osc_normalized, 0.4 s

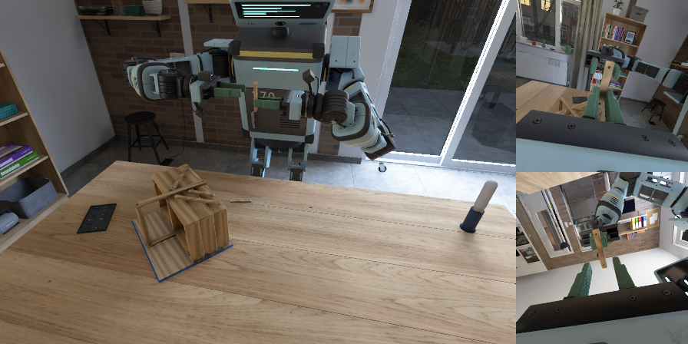R 464 -52 1237, 1 100 0, -100 1 0, 39. L 464 5 1208, -1 -100 0, -100 1 0, 12. Base. Camera 1213 163 1468, -82 -18 -54, -21 98 0

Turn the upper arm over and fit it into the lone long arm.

[0.008, 0.147, -0.012, 0.008, 0.012, 0.000, 0.51, 0.000, 0.000, 0.000, 0.000, 0.000, 0.000, 0.84, 0.000, 0.000, 0.000]
